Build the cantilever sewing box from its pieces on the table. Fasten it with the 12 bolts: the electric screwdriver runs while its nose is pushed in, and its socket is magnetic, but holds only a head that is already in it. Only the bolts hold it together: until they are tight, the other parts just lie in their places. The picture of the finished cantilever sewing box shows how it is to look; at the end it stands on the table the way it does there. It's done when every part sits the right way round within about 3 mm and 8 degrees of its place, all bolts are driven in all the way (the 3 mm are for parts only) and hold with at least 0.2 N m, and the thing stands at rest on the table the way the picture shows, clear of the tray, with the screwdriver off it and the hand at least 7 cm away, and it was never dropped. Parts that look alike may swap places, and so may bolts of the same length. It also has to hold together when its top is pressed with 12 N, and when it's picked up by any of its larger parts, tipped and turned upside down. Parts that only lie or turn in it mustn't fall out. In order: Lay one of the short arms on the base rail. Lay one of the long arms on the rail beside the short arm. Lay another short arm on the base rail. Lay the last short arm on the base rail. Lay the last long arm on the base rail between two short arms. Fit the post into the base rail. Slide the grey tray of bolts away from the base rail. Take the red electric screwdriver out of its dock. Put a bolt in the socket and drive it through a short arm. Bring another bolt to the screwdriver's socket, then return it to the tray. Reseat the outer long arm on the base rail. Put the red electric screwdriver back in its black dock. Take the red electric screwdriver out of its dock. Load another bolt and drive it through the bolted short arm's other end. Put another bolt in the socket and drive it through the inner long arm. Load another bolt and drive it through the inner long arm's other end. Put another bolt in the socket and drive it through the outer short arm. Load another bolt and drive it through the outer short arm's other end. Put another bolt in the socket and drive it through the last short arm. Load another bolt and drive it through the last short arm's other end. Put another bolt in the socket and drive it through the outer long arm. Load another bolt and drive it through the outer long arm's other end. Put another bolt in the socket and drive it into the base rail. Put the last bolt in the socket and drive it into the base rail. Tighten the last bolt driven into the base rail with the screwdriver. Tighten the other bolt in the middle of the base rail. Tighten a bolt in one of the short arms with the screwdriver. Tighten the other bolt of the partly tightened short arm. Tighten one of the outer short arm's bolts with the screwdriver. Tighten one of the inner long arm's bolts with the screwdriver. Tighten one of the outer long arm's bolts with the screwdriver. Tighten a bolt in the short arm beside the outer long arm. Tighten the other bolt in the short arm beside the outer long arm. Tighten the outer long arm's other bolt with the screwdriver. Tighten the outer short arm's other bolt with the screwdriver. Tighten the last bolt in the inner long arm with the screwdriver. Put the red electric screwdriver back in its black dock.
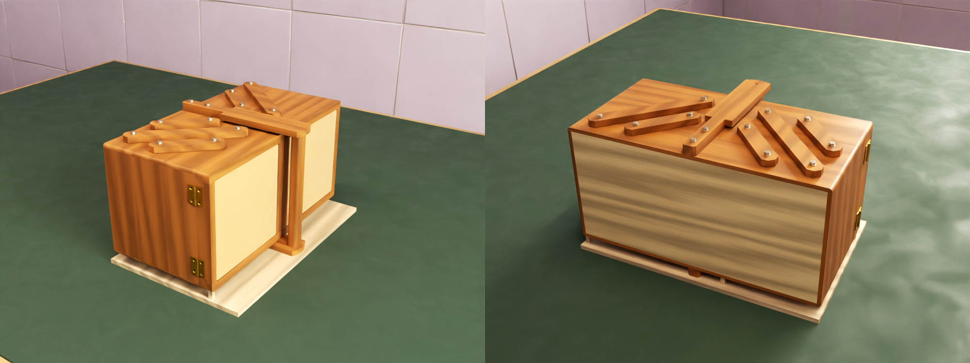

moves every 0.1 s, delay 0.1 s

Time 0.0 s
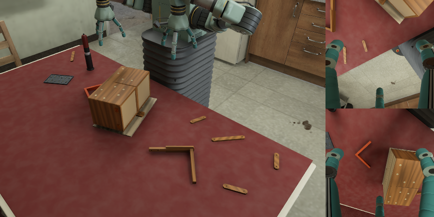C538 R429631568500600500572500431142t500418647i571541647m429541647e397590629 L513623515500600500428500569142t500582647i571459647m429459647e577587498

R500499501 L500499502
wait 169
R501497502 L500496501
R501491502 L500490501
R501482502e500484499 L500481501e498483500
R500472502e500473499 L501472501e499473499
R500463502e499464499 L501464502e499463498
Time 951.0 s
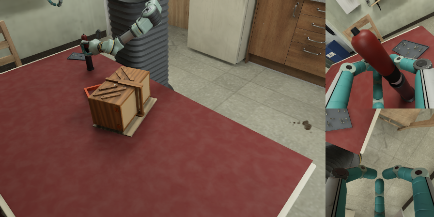C538 R320637718490599498433495574012t500486632i512507632m488507633e322580790 L379671625418521553554501584017t500528645i505491640m494491640e485621613

Lt499472486
Lt499472487
Lt499472487
Lt499472487
Lt499472486
Lt499472486
Lt499472487
Lt499472487
Lt499472487
Lt499472486
Lt499472486
Lt499472486
Lt499472487
Lt499472487
Lt499472486
Lt499472486
Lt499472486
Lt499472486
Lt499472486
Lt499472486
Lt499472486
Lt499472486
Lt499472486
Lt499472486
Lt499472486
Lt499472486
L501499501t499475488i490510492m514512489
L501499501499500500500t500488496i496506497m506507496
Lt500501500i501500500m500501500
Lt500502500i501500500m498500500
Li501500500m498500500
hold
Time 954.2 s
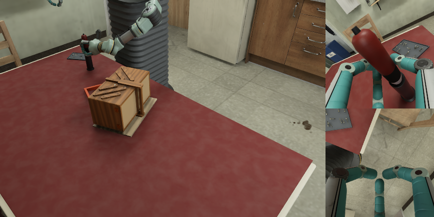C538 R320637718490599498433495574012t500486632i512507632m488507633e322580790 L379671625418522553554501584021t500531646i507490641m493490641e485621613

Lt500500499i501500500m499500500
Lt500509500i517493503m483493503
Lt500512501i525490504m476491505
Lt500510501i522493504
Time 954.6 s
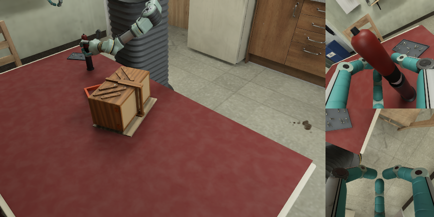C538 R320637718490599498433495574012t500486632i512507632m488507633e322580790 L379671625418522553554501584034t500536645i514487643m485486642e485621613

Lt500502501i512497503m489497503
Lt500504500i510496501m491497501
Lt500501501i507497501
Lt500501500
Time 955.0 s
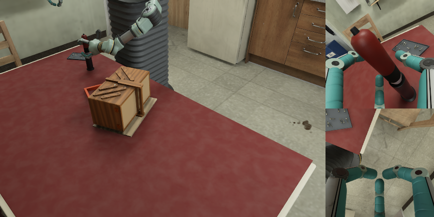C538 R320637718490599498433495574012t500486632i512507632m488507633e322580790 L379671625418522553554501584066t500544646i535480646m466480646e485621613

Li503498500m496498500
L503497500t500501500i502499500
L506495498t500501500
L514489493
L523482487
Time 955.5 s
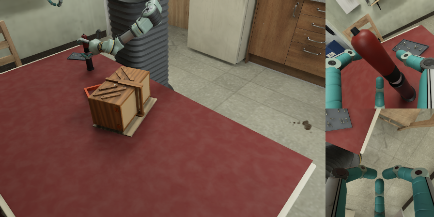C538 R320637718490599498433495574012t500486632i512507632m488507633e322580790 L379670625418522553554501584071t500544647i538478646m462478646e485621613

L530475482
L535472480
L533474483
L527479485
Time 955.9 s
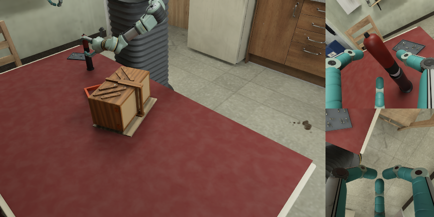C538 R320637718490599498433495574012t500486632i512507632m488507633e322580790 L386665621418522553554501584072t500544647i538478646m462478646e492616611

L518485491
L510491495
hold
hold
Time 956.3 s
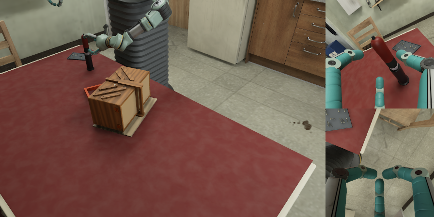C538 R320637718490599498433495574012t500486632i512507632m488507633e322580790 L393660616418522553554501584072t500544647i538478646m462478646e498612611

hold
hold
hold
L501498501
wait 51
Lt500502501i502499501m498499501
Lt500512503i511494503m489494503
Lt500523503i522487503m478487503
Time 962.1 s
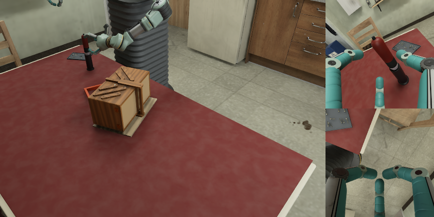C538 R320637718490599498433495574012t500486632i512507632m488507633e322580790 L394659616418522553554501584073t500545647i538478647m462478646e498612611

Lt500532499i528484499m475485500
Lt500526497i523487497m477487497
Lm486492497
hold
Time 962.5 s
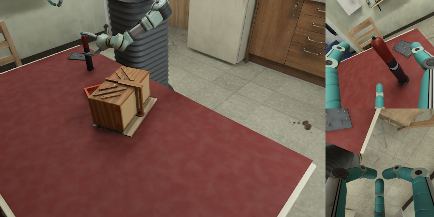C538 R320637718490599498433495574012t500486632i512507632m488507633e322580790 L394659616418522553554501584140t500579647i568461648m433461648e498612611

hold
hold
hold
hold
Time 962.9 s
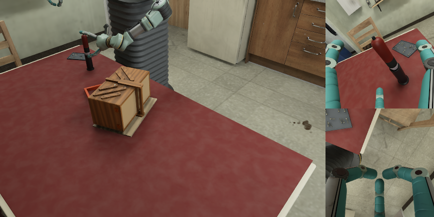C538 R320637718490599498433495574012t500486632i512507632m488507633e322580790 L394659616418522553554501584142t500582647i571459647m429459647e498612611

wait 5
Lt500499500i499500500m501501500
L500496502498501501500
L500493504496503502500t500497500i498501500m503502500
L498487506491507504500t500494502i493504503m507504503
L496481508487511506500t500486504i483510505m517510505
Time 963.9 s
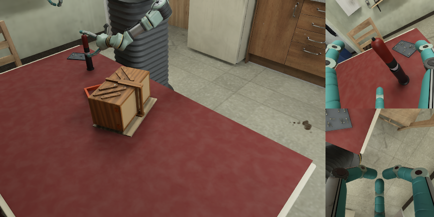C538 R320637718490599498433495574012t500486632i512507632m488507633e322580790 L393659617418522553555504583142t500580647i569460647m431460647e498611611

L494476509483514507500t500478504i471517505m529516505
L494474510481515508500t500475503i467519502m533519502
L494472511481516508500t500479500i472516498m528516498
L494472511481517509500t500485498i481511496m519511496
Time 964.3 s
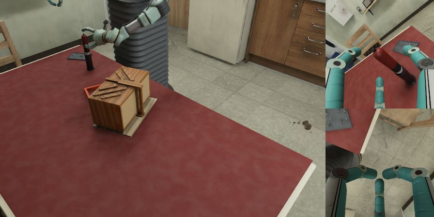C538 R320637718490599498433495574012t500486632i512507632m488507633e322580790 L392652619424526560565521573080t500555651i538478652m462478652e496608610

L494471512481517509500t500514495i519489495m481489495
L494472511481517509500t500513496i523487497m477487497
L494472511481517509500t500519497i529484497m472484497
L495473511481518509500t500501499i504498498m496498498
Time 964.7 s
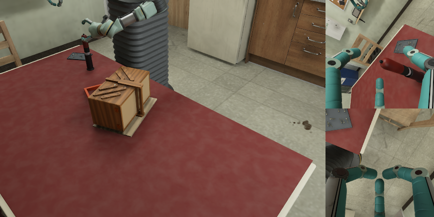C538 R320637718490599498433495574012t500486632i512507632m488507633e322580790 L390645623433531567573540555096t500560647i547473648m453473648e492602609

L495475510481518509500t500502500i505497499m495497499
L496478510481518509500
L496483509481518509500
L497487508481518509500t500498500i499500500m500500499
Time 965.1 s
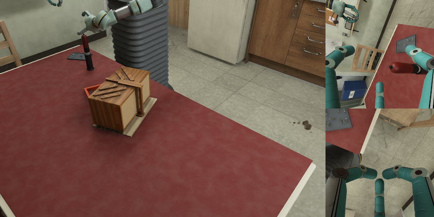C538 R320637718490599498433495574012t500486632i512507632m488507633e322580790 L389638626443540572577558529109t500563647i554469647m446469647e486595609

L496490508481518509500i499501500m501501500
L497492508482518509500t500496500i498501500m503502500
L497493508482518509500t500496500i496502500m505503501
L498493507482519509500t500489500i486508500m515509500
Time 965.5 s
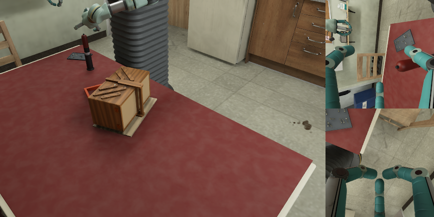C538 R320637718490599498433495574012t500486632i512507632m488507633e322580790 L388636628451547573574567506105t500560647i553470647m448470646e482592609

L498493507482519508500t500480499i474515498m526515498
L498493506482519508500t500475497i470518495m530517494
L498494506482519508500t500504500i505497500m493496500
L498493506483519508500t500507501i511494502m488493502
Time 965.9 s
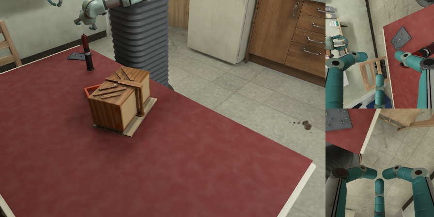C538 R320637718490599498433495574012t500486632i512507632m488507633e322580790 L387634629461557572566572479050t500538645i527485644m474485644e477588610

L498494505483520508500t500512501i516490502m483490502
L498495504483520507500t500501500i505497500m495497500
L498496503483520507500
L498497503483520507500t500497500i497502500m503502500
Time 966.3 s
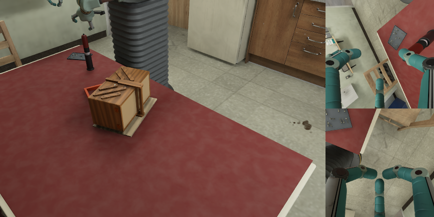C538 R320637718490599498433495574012t500486632i512507632m488507633e322580790 L386633630470566569553571454082t500549647i542476647m458476647e472584611

L498498503483520507500t500494499i492505499m508505499
L498499503483520507500t500485498i481511496m519511496
L498499502483520506500t500476495i471516491m529516491
L498499501483521506500t500477493i474515488m526515489
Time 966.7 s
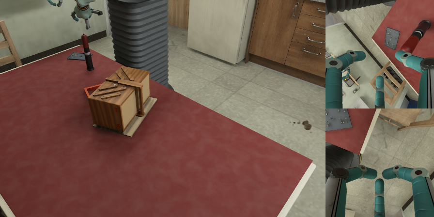C538 R320637718490599498433495574012t500486632i512507632m488507633e322580790 L386633631478576561536565433056t500539645i530483645m470483645e467580612

L498499501483521505500t500486494i485509491m515509492
L498499501483521505500t500495495i495503494m505503494
L498499501483521505500t500503498i504498499m496498499
L498499500483521505500t500505499i509495498m491495498
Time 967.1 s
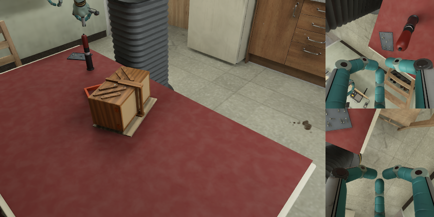C538 R320637718490599498433495574012t500486632i512507632m488507633e322580790 L385634631486584552517553417013t500520638i510494634m490494634e463575615

L498499500483521504500t500513499i519489503m481489503
L498500499483522503500t500511500i510494499m490494498
L498499499483522503500t500508498i513493503m488493503
L498500498483522502500t500505501i508495504m492495504
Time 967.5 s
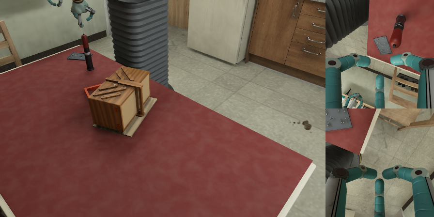C538 R320637718490599498433495574012t500486632i512507632m488507633e322580790 L384634630492592539495538408043t500532638i524486635m475486635e459571617

L498499498483521502500i507496504m493496504
L497500498484521501500
L497499498484521501500t500501500
L497500498484521500500
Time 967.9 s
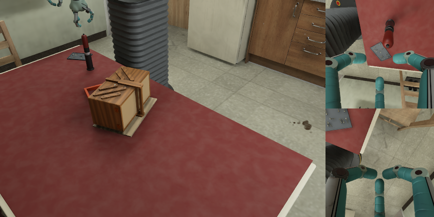C538 R320637718490599498433495574012t500486632i512507632m488507633e322580790 L383634629497597524473522406057t500536638i532482639m468482638e455566620

L498500497483521500500
L498500497484520500500t500501500e485485513
L499499497486517500500t500501501
L499499498490513500500
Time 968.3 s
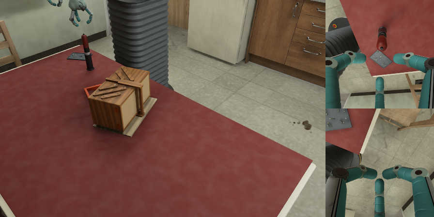C538 R320637718490599498433495574012t500486632i512507632m488507633e322580790 L382635627500600508454507412058t500537638i532482639m468482639e452562623

hold
L501499500497504500500
hold
L502499500
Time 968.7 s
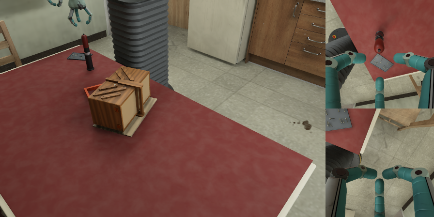C538 R320637718490599498433495574012t500486632i512507632m488507633e322580790 L381635627500600501446501416058t500537639i532482639m468482639e450559625

hold
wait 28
L502506501
L502515501
L503529501
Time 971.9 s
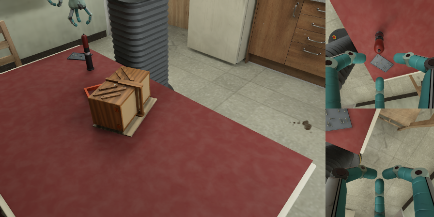C538 R320637718490599498433495574012t500486632i512507632m488507633e322580790 L381636627500600500446501416058t500537639i532482639m468482639e450560625

L504542501
L505551501
L504554501
L503554501
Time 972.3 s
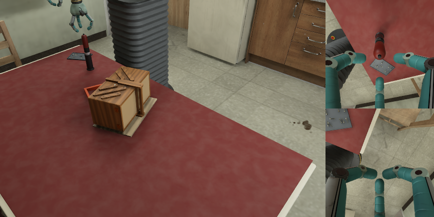C538 R320637718490599498433495574012t500486632i512507632m488507633e322580790 L382646627501600501446501416058t500537639i532482639m468482639e449565623

L502553501
L502549501
L502544501
L502534500
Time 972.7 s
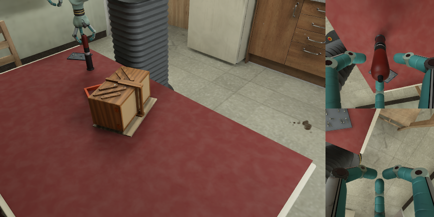C538 R320637718490599498433495574012t500486632i512507632m488507633e322580790 L382662627501600501446501416058t500537639i532482639m468482639e447575621

L502523500
L502513500
hold
hold
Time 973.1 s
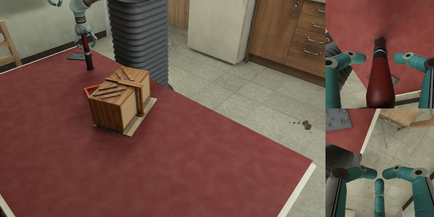C538 R320637718490599498433495574012t500486632i512507632m488507633e322580790 L382671627501600501446501416058t500537639i532482639m468482639e446581621

hold
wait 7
L502500500
L502501500
L502502500
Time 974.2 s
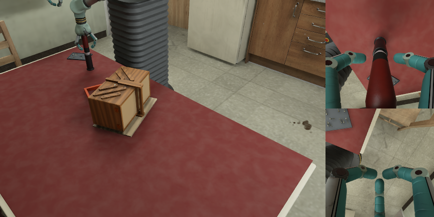C538 R320637718490599498433495574012t500486632i512507632m488507633e322580790 L382672627500600500446501416058t500537639i532482639m468482639e446582621

L502502500
L502503501
L501503501
L501503501
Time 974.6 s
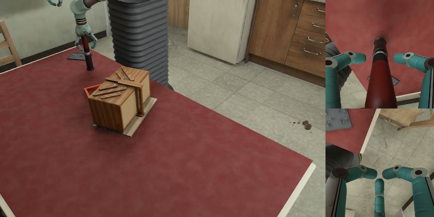C538 R320637718490599498433495574012t500486632i512507632m488507633e322580790 L382673627500600500446501416058t500537639i532482639m468482639e446583621

L501503500
L502504500
L502504500
L502499500
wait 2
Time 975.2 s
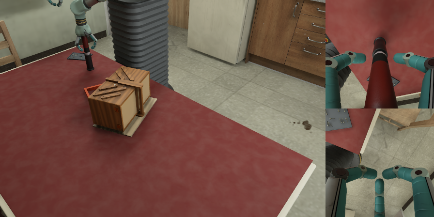C538 R320637718490599498433495574012t500486632i512507632m488507633e322580790 L382673627500600500446500416058t500537639i532482639m468482639e445583621

hold
L502499501
hold
hold
hold
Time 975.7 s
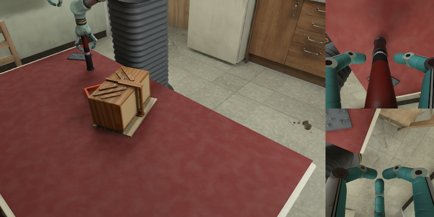C538 R320637718490599498433495574012t500486632i512507632m488507633e322580790 L382673627500600500446501416058t500537639i532482638m468482638e445583621

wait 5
Li500500499m501500499
Lt500496495i497502495m503502495
Lt500495498i495503499m505503499
Lt500489495i487508495m513507495
Lt500484493i480512491m520512491
Lt500484492i480511488m520512488
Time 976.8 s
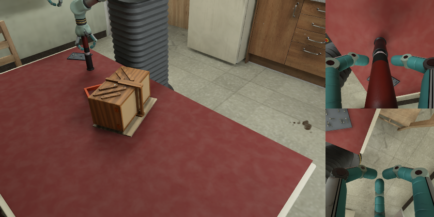C538 R320637718490599498433495574012t500486632i512507632m488507633e322580790 L382673627500600500446501416032t500526633i520489633m480488633e446583621

Lt500507501i509494501m491495501
Lt500511503i513492502m487492503
Lt500512502i514492502m485491503
Lt500505500i506496501m493496501
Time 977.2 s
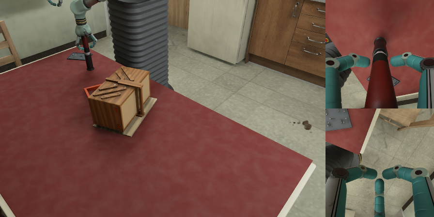C538 R320637718490599498433495574012t500486632i512507632m488507633e322580790 L382673627500600500446501416046t500532634i527484634m474485634e446583621

Lt500499499i500500499m500500499
Lt500493498i494504498m506504498
L502500501t500493499i494504499
Lt500496499i495503499m505503499
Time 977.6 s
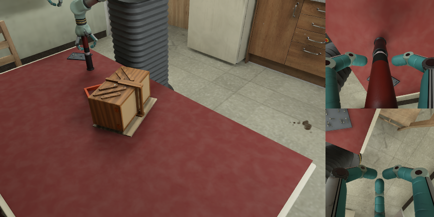C538 R320637718490599498433495574012t500486632i512507632m488507633e322580790 L382673627500600500446501416044t500530633i527485633m474485633e445583621

Li496502500m504502500
L501500500
Lt500504501i499500500m501500500
Lt500497500i499500500m501500500
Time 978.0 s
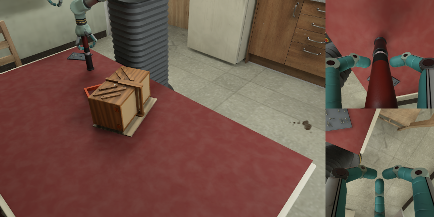C538 R320637718490599498433495574012t500486632i512507632m488507633e322580790 L382673627500600500446501416039t500529633i523487633m477487633e446583621

Lt500497500
Lt500493499i496503500m504503500
L502501500t500495500i496503500
Lt500496500i496503500m504503500
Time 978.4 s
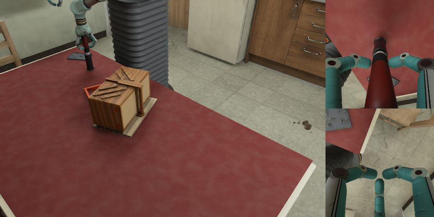C538 R320637718490599498433495574012t500486632i512507632m488507633e322580790 L382673627500600500446501416033t500525633i521488633m479488633e445583621

L502501501t500501499i499500499m501500499
Lt500494496i491505494m509505494
Lt500488492i483510487m516509488
Lt500484490i479513483m520511484
Li480512484m519511485
hold
L502500500m518511486
hold
L502496500
L502491500
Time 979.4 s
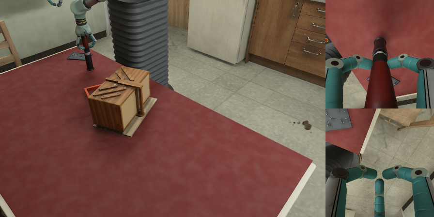C538 R320637718490599498433495574012t500486632i512507632m488507633e322580790 L382673627500600500446500416027t500523632i519489632m483490631e445583621

L502482500
L502470500
L501459500i480513484
L501450501
